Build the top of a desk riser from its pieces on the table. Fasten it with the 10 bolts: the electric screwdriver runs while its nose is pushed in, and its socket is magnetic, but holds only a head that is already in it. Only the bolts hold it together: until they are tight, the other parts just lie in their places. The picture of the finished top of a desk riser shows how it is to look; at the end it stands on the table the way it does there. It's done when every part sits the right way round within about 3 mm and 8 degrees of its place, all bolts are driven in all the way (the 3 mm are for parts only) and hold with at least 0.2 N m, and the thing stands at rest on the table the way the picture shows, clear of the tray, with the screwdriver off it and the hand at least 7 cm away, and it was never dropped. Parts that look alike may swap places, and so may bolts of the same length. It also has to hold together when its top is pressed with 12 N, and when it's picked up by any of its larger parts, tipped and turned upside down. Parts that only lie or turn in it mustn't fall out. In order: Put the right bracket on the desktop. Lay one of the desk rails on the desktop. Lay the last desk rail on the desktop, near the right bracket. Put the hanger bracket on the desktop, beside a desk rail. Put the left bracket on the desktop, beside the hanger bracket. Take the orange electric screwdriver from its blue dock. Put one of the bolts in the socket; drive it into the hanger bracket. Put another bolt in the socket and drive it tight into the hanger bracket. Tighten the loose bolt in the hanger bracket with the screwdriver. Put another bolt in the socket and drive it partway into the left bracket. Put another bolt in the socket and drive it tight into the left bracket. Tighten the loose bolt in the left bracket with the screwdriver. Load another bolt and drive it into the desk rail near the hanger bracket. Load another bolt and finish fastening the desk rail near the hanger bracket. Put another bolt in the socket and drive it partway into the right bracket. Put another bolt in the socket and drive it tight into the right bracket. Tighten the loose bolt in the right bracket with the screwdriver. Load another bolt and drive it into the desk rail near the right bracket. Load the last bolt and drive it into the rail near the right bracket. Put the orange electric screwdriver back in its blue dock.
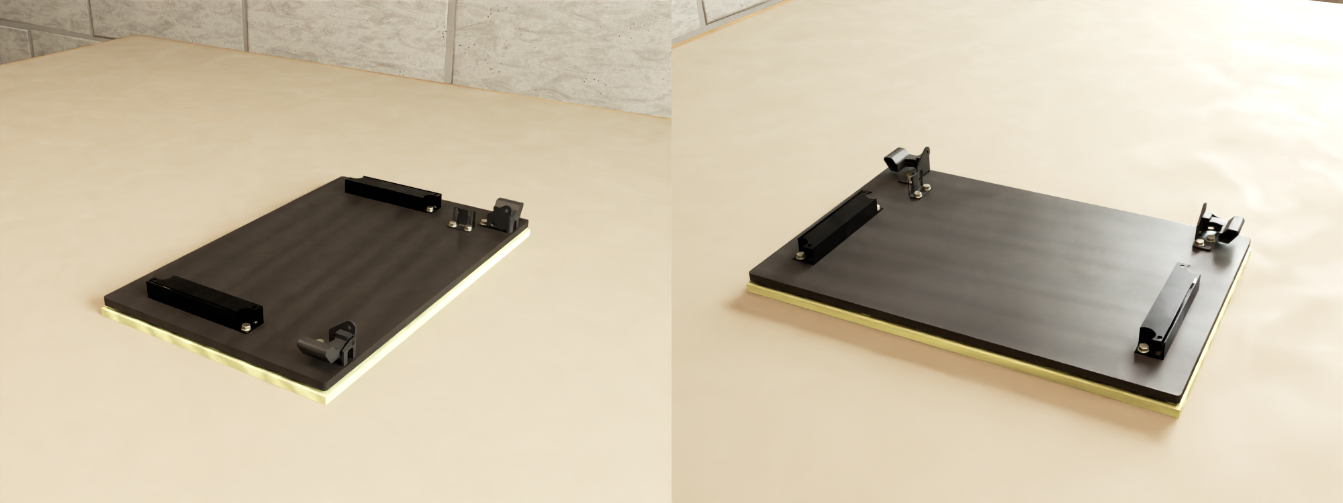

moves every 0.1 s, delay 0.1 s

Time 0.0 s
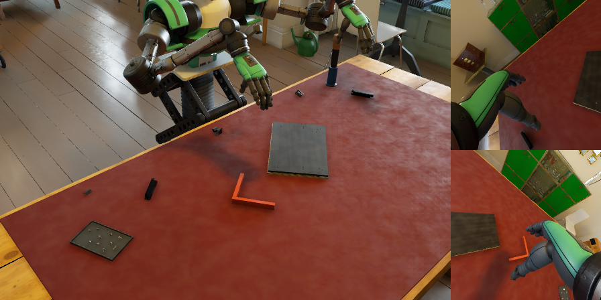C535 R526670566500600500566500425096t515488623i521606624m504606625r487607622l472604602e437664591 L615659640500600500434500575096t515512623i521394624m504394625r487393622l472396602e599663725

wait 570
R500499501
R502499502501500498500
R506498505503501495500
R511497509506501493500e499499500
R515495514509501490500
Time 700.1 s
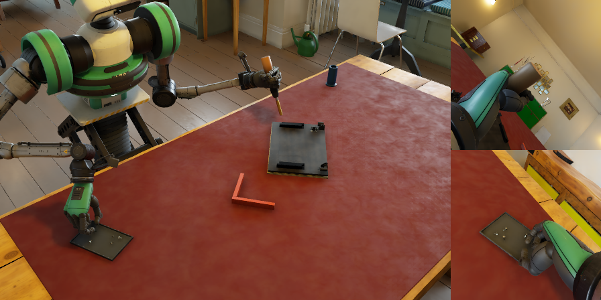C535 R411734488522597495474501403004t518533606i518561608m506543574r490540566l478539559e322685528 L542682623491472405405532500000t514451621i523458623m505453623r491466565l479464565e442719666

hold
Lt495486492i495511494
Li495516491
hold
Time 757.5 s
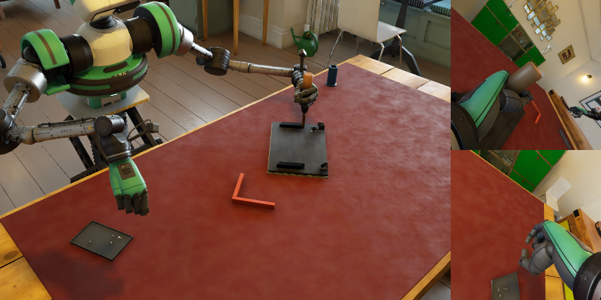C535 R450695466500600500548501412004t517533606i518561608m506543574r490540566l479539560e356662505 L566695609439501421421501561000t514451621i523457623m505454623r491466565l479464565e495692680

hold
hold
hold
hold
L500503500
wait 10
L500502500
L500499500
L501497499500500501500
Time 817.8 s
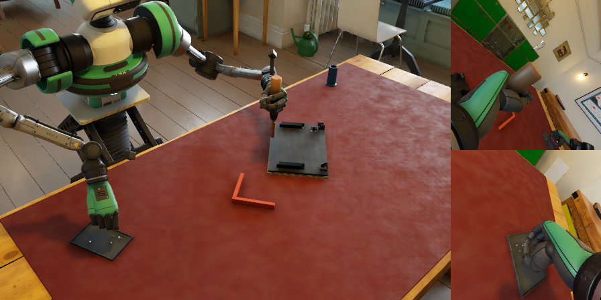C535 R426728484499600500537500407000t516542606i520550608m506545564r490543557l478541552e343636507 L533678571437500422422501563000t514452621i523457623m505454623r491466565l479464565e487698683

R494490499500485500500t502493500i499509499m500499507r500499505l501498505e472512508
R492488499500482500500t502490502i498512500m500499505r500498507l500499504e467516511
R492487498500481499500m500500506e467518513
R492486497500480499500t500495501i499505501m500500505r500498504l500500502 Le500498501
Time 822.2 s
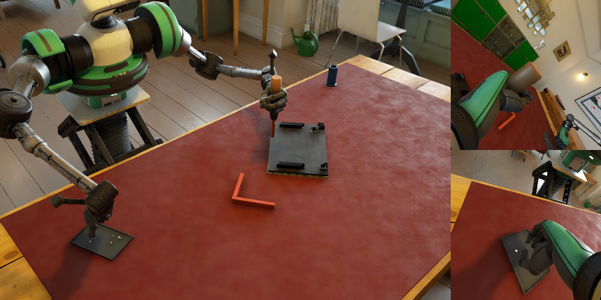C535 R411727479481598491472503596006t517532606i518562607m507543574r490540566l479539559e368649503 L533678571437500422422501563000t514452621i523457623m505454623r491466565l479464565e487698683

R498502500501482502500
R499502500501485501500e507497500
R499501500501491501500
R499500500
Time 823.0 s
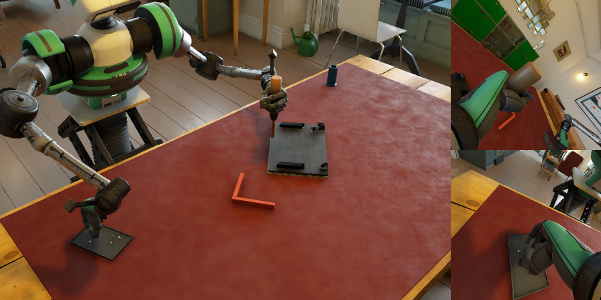C535 R410728479482598488445501583006t517532606i518562607m507543574r490540566l479539559e371648503 L533678571437500422422501563000t514452621i523457623m505454623r491466565l479464565e487699683

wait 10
R500501500500501500500
R500507500500504500500
R500515500500507500500
R499521500499507500500
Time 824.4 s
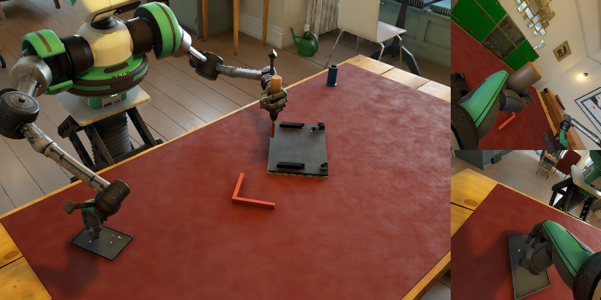C535 R410730479482598488448500586006t517532606i518562607m507543574r490540566l479539560e372649503 L533678571437500422422501563000t514452621i523457623m505454623r491466565l479464565e487699683

R500521500499506500500
R500516500
R500510500
hold
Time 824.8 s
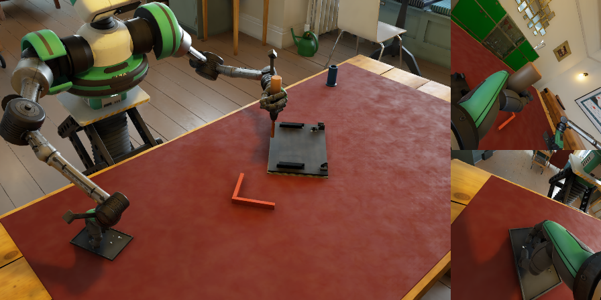C535 R411738479480597489454501589006t517532606i518562607m507543574r490540566l479539560e374654504 L533678571437500422422501563000t514452621i523457623m505454623r491466565l479464565e487699683

hold
hold
hold
hold
Ri500500501
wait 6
Rt500504500i500496500
Rt500505500i500495500
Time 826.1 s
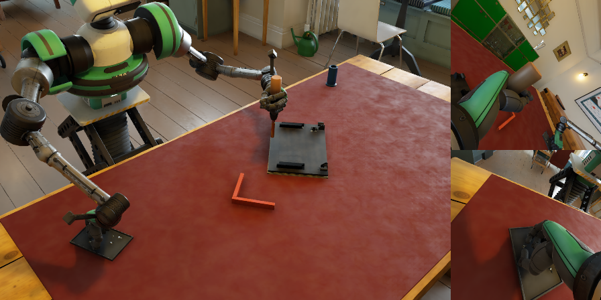C535 R411738479481597489454501589006t518532606i518562608m507543574r490540566l479539559e374655504 L533678571437500422422501563000t514452621i523457623m505454623r491466565l479464565e487699683

Ri501495500
Ri501495500
Ri501495500
Rt500501500i500495500
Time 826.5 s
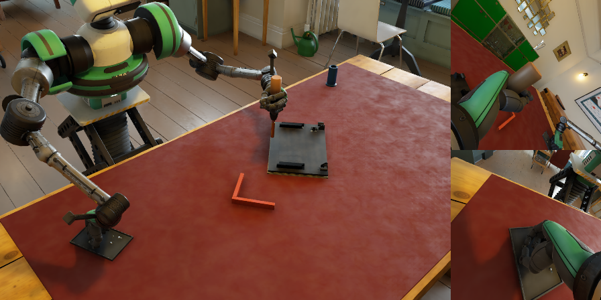C535 R411738479481597489454501589000t518537606i519556608m507543574r490540566l479539559e374655504 L533678571437500422422501563000t514452621i523457623m505454623r491466565l479464565e487699683

Rt500502500i500496500
Rt500503500
Rt500504500
Rt500499500
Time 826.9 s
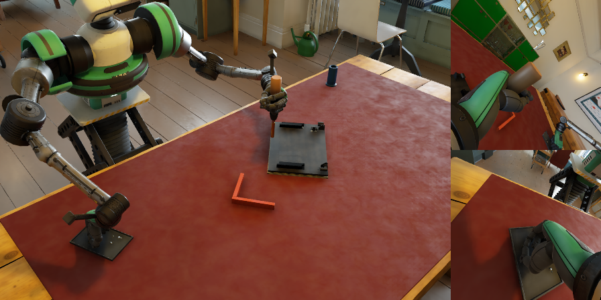C535 R411738479481597489454501589000t518539606i519552608m507544574r490540566l479539560e374655504 L533678571437500422422501563000t514452621i523457623m505454623r491466565l479464565e487699683

Rt500500499i500498499m500500499r500500499l500500499
Rm500500498r500500497l500500498
Rt500502500m500500497
Rl500501498
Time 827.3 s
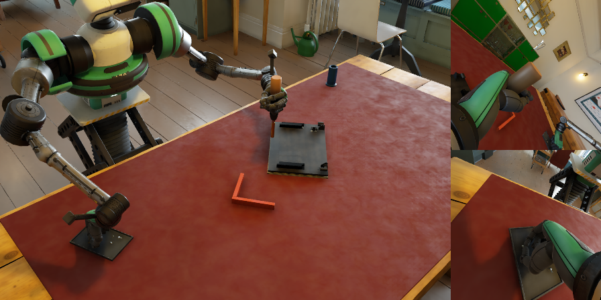C535 R411738479481597489454501589000t518538606i519551608m507544573r490540564l479539558e374655504 L533678571437500422422501563000t514452621i523457623m505454623r491466565l479464565e487699683

R499498500m500500498r500501498
R499493500500501500500
R500489500500503500500t500501499
R501491500500509500500i500498499
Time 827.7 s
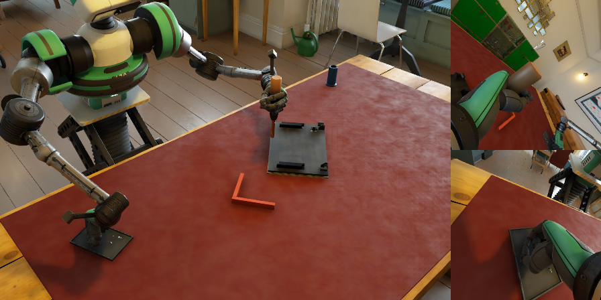C535 R410736479480597489455501589000t518539607i519551608m507544570r490541562l479540557e373654504 L533678571437500422422501563000t514452621i523457623m505454623r491466565l479464565e487699683

R501496500500514500500e500499500
R501499500501517500500
R501499499500518500500
R501500500500519500500
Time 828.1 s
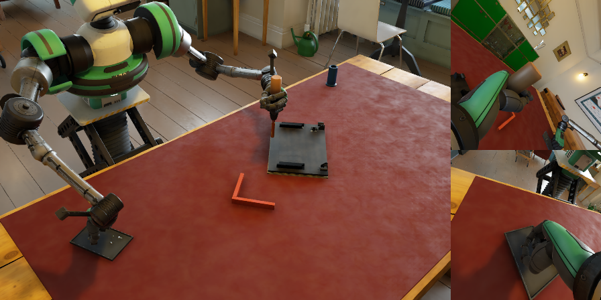C535 R411735479479597494474500597000t517538606i519551608m507544570r490541562l479540557e373653504 L533678571437500422422501563000t514452621i523457623m505454623r491466565l479464565e487698683

R501499500500519499500
R501499499500518499500
R501499499500518500500
R501499500500519500500e491499499
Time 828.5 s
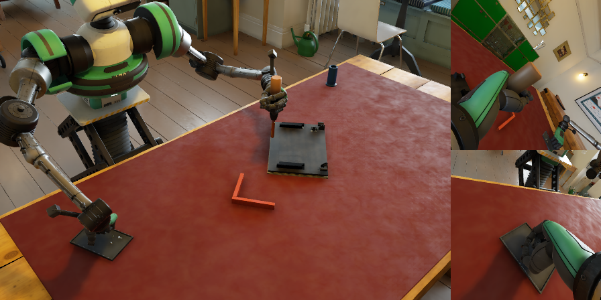C535 R412735479478598499501501600000t517538606i519551608m507544570r490541562l479540557e370655504 L533678571437500422422501563000t514452621i523457623m505454623r491466565l479464565e487698683

R501499500500519500500
R501499500500519500500
R501500500500519500500
R500499500500519499500
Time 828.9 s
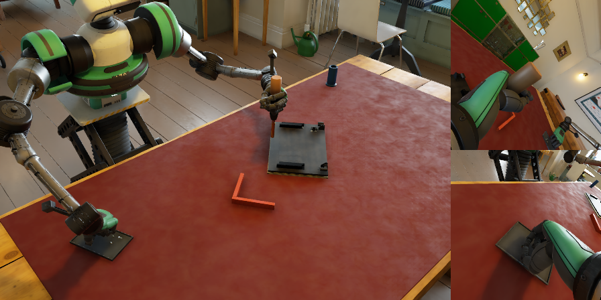C535 R412734479478597506528501596000t517538606i519551608m507544570r490541562l479540557e366655503 L533678571437500422422501563000t514452621i523457623m505454623r491466565l479464565e487699683

R500499500500518499500
R501499500500518499500
R501499499500519500500e485495500
R501499499500519500500
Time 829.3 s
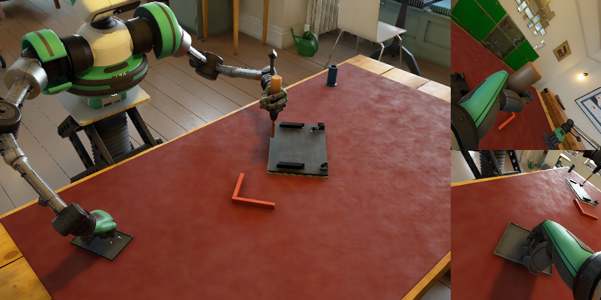C535 R413734479481597511553500585000t517538606i519551608m507544570r490541562l479540557e359655503 L533678571437500422422501563000t514452621i523457623m505454623r491466565l479464565e487699683

R501499500500519500500
R500498500500518499500
R500498500500518499500
R500499500500519500500
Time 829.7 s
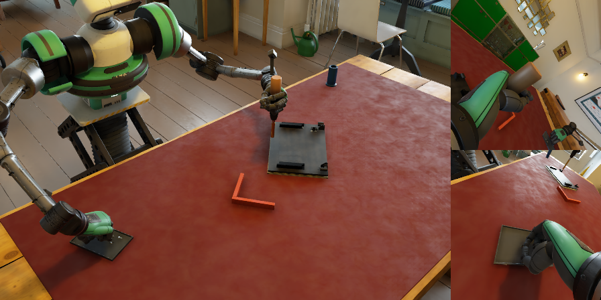C535 R413734479485597516574500568000t517538606i519551608m507544570r490541562l479540557e352654504 L533678571437500422422501563000t514452621i523457623m505454623r491466565l479464565e487699683

R501499500500518500500
R501499500499515500500
R500499500499512500500
Lt495485492
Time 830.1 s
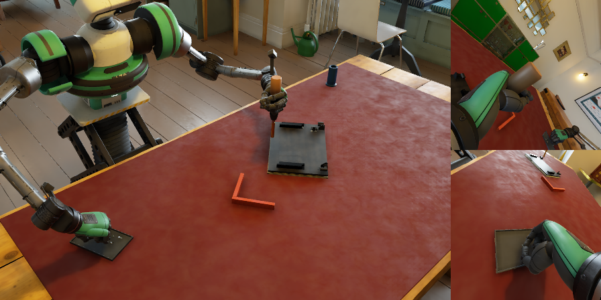C535 R414734479489597519589501546000t517538606i519551608m507544570r490541562l479540557e343653506 L533678571437500422422501563000t514452621i523457623m505454623r491466565l479464565e487699683

R499500500500502499500
hold
hold
hold
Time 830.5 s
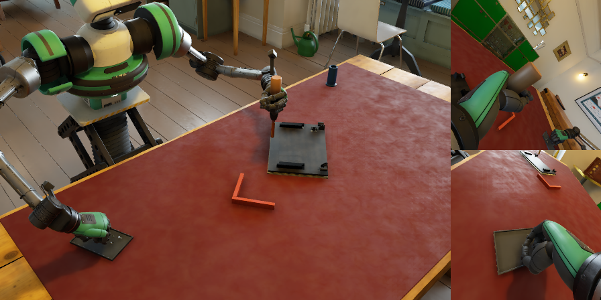C535 R414734479490598519589500545000t517538606i519551608m507544570r490541562l479540557e342653506 L533678571437500422422501563000t514451621i523457623m505454623r491466565l479464565e487699683

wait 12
Rt501502499
hold
hold
hold
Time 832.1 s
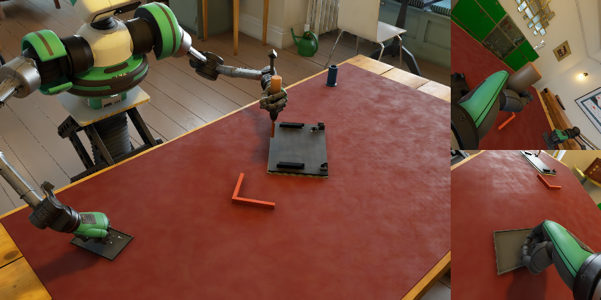C535 R414734479490598519589500545000t518538606i519551608m507544570r490541562l479540557e343653506 L533678571437500422422501563000t514451621i523457623m505454623r491466565l479464565e487699683

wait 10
R501499501
R506496503499503500500e500495500
R511492506498505500500
R516489510497508499500
R521486513496510499500t500502499
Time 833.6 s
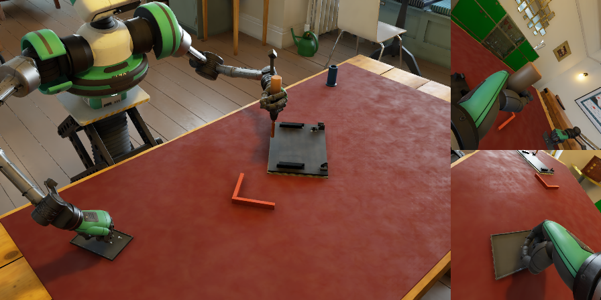C535 R417732480490598519591501542000t518538606i519551608m507544570r490541562l479540557e342651506 L533678571437500422422501563000t514451621i523457623m505454623r491466565l479464565e487698683

R528481515495513499500
R532477517495515499500
R534476519494517498500e498484501
R535476519495517498500
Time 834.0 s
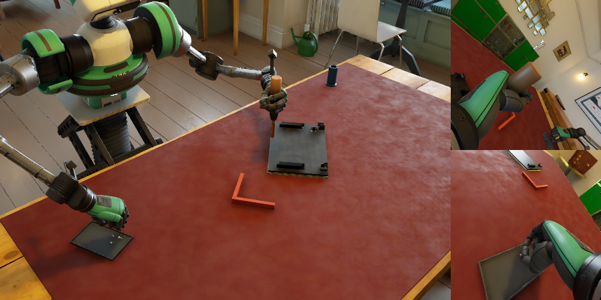C535 R428725486494599514597502525000t518538606i519551608m507544570r490541562l479540557e339648507 L533678571437500422422501563000t514451621i523457623m505454623r491466565l479464565e487698683

R535477519498517496500
R532481517501518495500 L498499499
R529483515503517493500 L495494494501499500500
R525485513505516492500 L489489487500498500500
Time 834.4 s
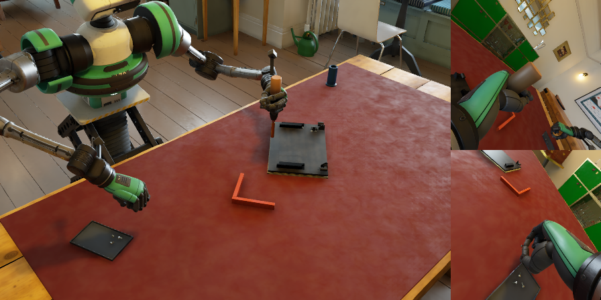C535 R442716494502599510600498500000t518538606i519551608m507544570r490541562l479540557e341642507 L533678571437500422422501563000t514451621i523457623m505454623r491466565l479464565e487698683

R522487512507515492500 L483482479500497499500
R520489510508514491500 L478477473501496499500e516485505
R518492509509514491500 L475474470501495499500e524474507
R515493508509512491500e500505499 L476475470501495500500
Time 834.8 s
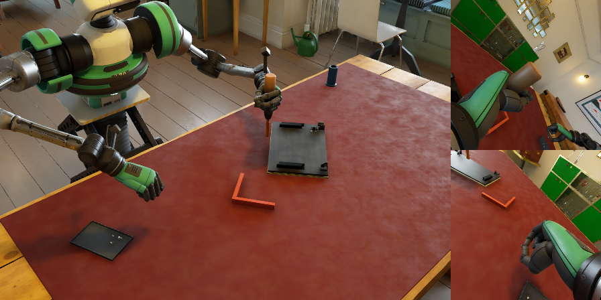C535 R453710499516597517597488478000t518538606i519551608m507544570r490541562l479540557e343640506 L527672562440500420420501560000t514451621i523457623m505454623r491466565l479464565e490695683

R512493506507509492500 L481478477500496499500
R507498505505507495500e499507500 L486484484
R506496503504506495500 L489485487500498500500e521458501
R505497504504505496500t500501499 L488487488e516472497
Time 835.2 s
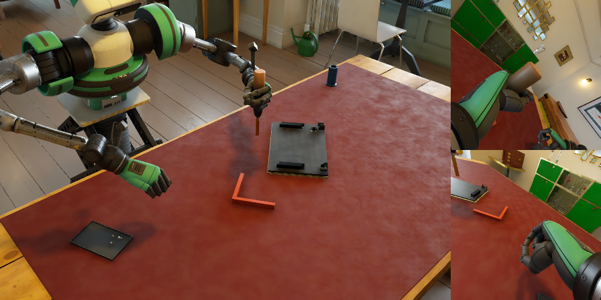C535 R459708502529593524591482463000t518538606i519551608m507544570r490541562l479540557e343642506 L519664552444500417417501556000t514451621i523457623m505454623r491466565l479464565e501683684

R506500504505505495500 L487489486501498500500e505507487
R510496504506507493500 L485482479501497499500
R510497505508509492500 L483479474501495499500
R511496507509510491500 L478475471501495499500
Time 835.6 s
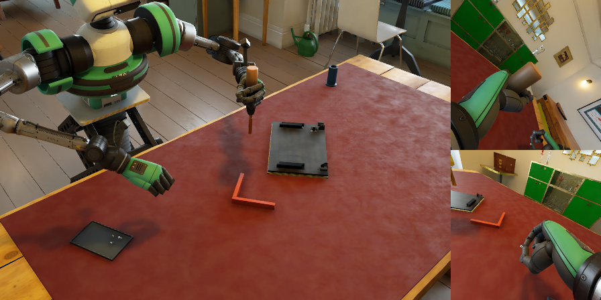C535 R462707504538588528586478454000t518538606i519551608m507544570r490541562l479540557e343644506 L513658545446500416416501554000t514451621i523457623m505454623r491466565l479464565e503683678

R511496507510510489500 L474473468501495500500
R511496506511510489500 L473472467500495500500
R510497505511510489500 L473473466500495499500
R511497506511511489500 L473473467501495499500
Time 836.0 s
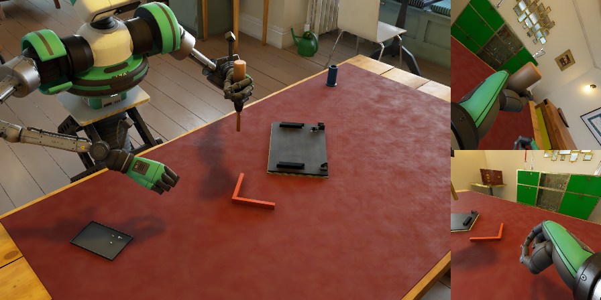C535 R468705507553577534575475439000t518538606i519551608m507544570r490541562l479540557e341653506 L504648532452499412412500548000t514451621i523457623m505454623r491466565l479464565e499698655

R510498506511511488500 L473472468501495499500
R510498506511510488500 L473472468501495500500e491494446
R510499507511510488500 L473472467501495500500
R511498507511510488500 L475474469500496499500
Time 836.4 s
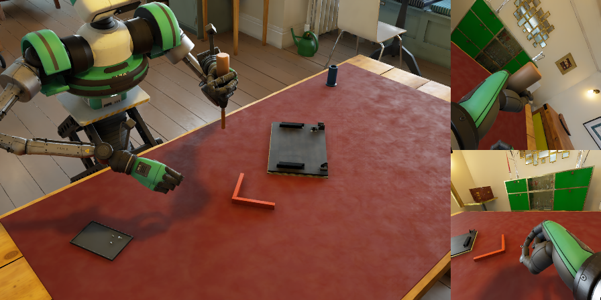C535 R473704509570562536561475425000t518538606i519551608m507544570r490541562l479540557e340668509 L493636518458499409409501542000t514451621i523457623m505454623r491466565l479464565e496699631

R511499507511510488500 L477477472500496499500e494483461
R511498507511510488500 L482482479e503480474
R511499508511510488500e507538521 L488487486501498500500e504484484
R511499508511510488500 L495494494
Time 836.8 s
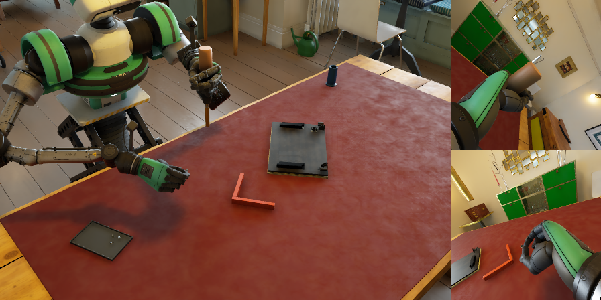C535 R478703512583544534546479414000t518538606i519551608m507544570r490541562l479540557e342684516 L484627506463499407407501537000t514451621i523457623m505454623r491466565l479464565e493692614

R511498508511510488500
R511499508511510489500
R512499508511510489500
R512499508511510489500
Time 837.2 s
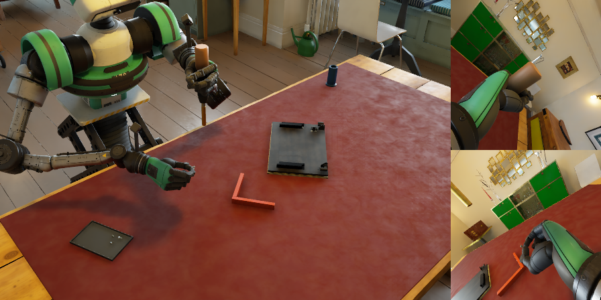C535 R482701514593524527531487406000t518538606i519551608m507544570r490541562l479540557e346700527 L483626504464499407407501536000t514451621i523457623m505454623r491466565l479464565e493690612

R512499508511510489500 L499499500
R511498508511510489500
R510499507510509489500
R509499506508507491500 L500499501
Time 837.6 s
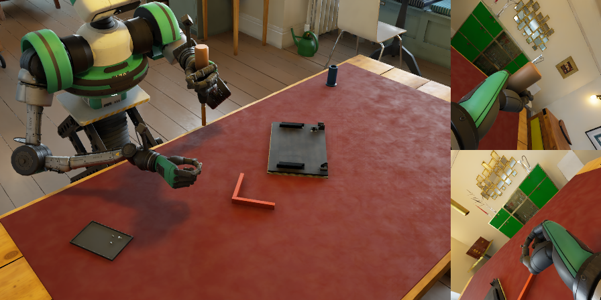C535 R488700517599506516516499401000t518538606i519551608m507544570r490541562l479540557e354713544 L483626504464499407407501536000t514451621i523457623m505454623r491466565l479464565e493690612

R506499505506505494500
R503499503503503497500
Ri501498499
R500499500
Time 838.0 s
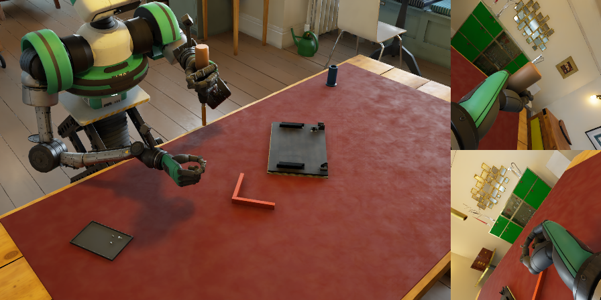C535 R490700519600496508509507401000t518538606i519551608m507544570r490541562l479540557e360718557 L483626504464499407407501536000t514451621i523457623m505454623r491466565l479464565e493690612

hold
Rt500502500
hold
hold
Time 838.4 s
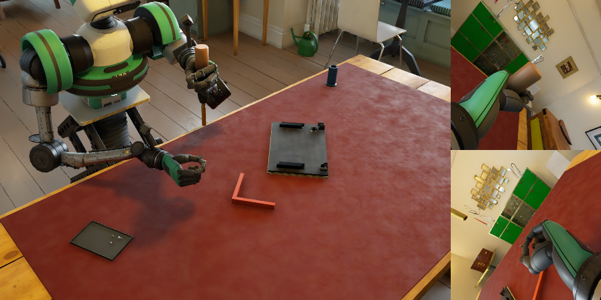C535 R490700518600496508508507401000t518538606i520550608m507544570r490541562l479540557e361718557 L483626504464499407407501536000t514451621i523457623m505454623r491466565l479464565e493690612

hold
hold
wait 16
Rt501502499
hold
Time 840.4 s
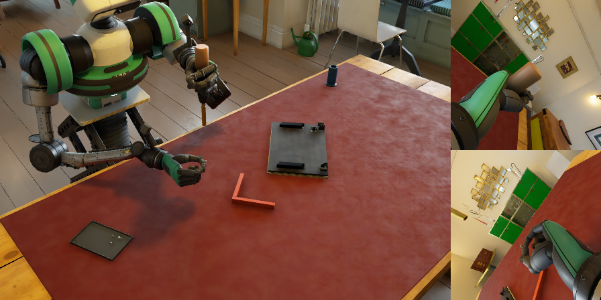C535 R490700518600496508508507401000t518538607i520550608m507544570r490541562l479540557e361718557 L483626504464499407407501536000t514451621i523457623m505454623r491466565l479464565e493690612

hold
hold
hold
hold
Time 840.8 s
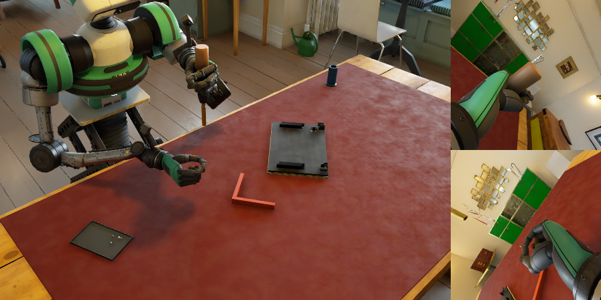C535 R490700518600496508508507401000t518538607i520550608m507544570r490541562l479540557e361718557 L483626504464499407407501536000t514451621i523457623m505454623r491466565l479464565e493690612

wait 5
L500503500501499500500
L501509500
L503519500501498501500
L505529500501497502500e495516513
L506536499501496503500
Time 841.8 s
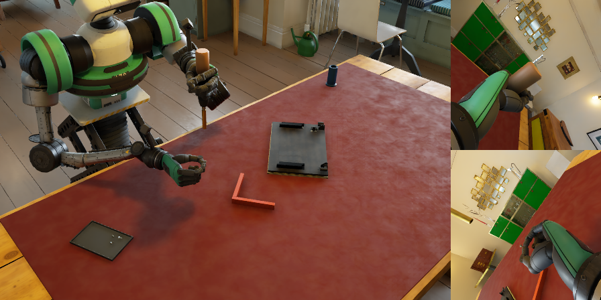C535 R490700518600496508508507401000t518538607i520550608m507544570r490541562l479540557e361718557 L484630504465500406406500535000t514451621i523457623m505454623r491466565l479464565e492693614

L507539499501496503500
L505537499501497502500e490517516
L503532500501498501500
L501523500501499501500
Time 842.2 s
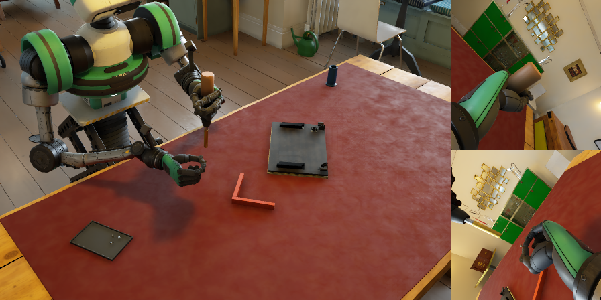C535 R490700518600496508508507401000t518538607i520550608m507544570r490541562l479540557e361718557 L487646503470499405405496530000t514451621i523457623m505454623r491466565l479464565e488701620

L499517501
L498510501
hold
L500500500
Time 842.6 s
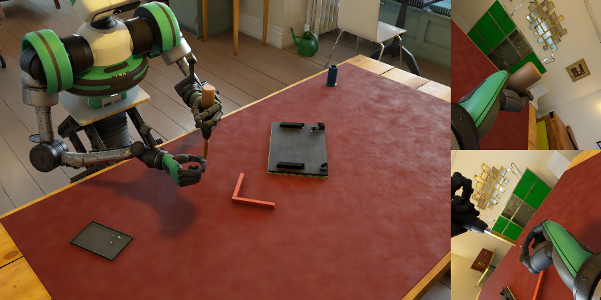C535 R490700518600496508508507401000t518538607i520550608m507544570r490541562l479540557e361718557 L487654503471499404405494529000t514451621i523457623m505454623r491466565l479464565e485704624

hold
hold
hold
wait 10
Rt500503498
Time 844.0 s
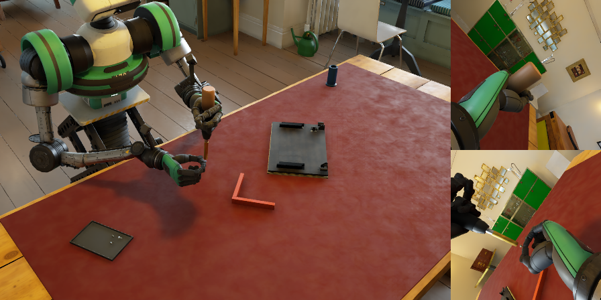C535 R490700518600496508508507401000t518538607i520550608m507544570r490541562l479540557e361718557 L487654503471499404405494529000t514451621i523457623m505454623r491466565l479464565e485704624

hold
hold
Rt500502499
hold
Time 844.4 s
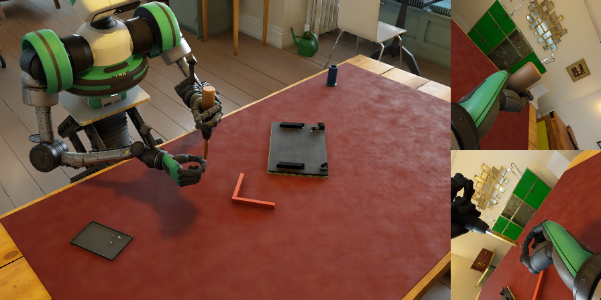C535 R490700518600496508508507401000t518539606i520551608m507544570r490541562l479540557e361718557 L487654503471499404405494529000t514451621i523457623m505454623r491466565l479464565e485704624

hold
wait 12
R500498501
R500496501500502500500
R499495501499503500500
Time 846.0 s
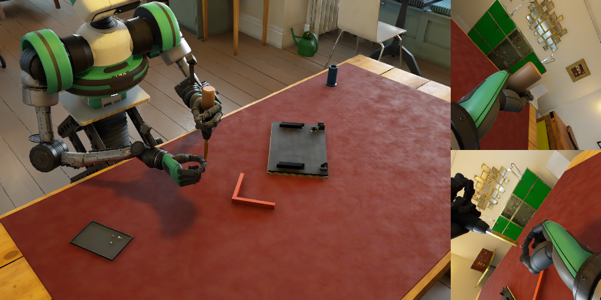C535 R491700518600496508508507401000t518539606i520551608m507544570r490541562l479540557e361718557 L487654503471499404405494529000t514451621i523457623m505454623r491466565l479464565e485704624

R499496501
R500497501
hold
R500498500
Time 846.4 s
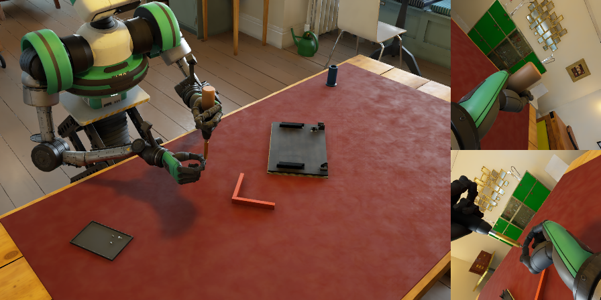C535 R490698519600496506506506400000t518539606i520551608m507544570r490541562l479540557e361719558 L487654503471499404405494529000t514451621i523457623m505454623r491466565l479464565e485704624

hold
R500498501
R500498501
hold
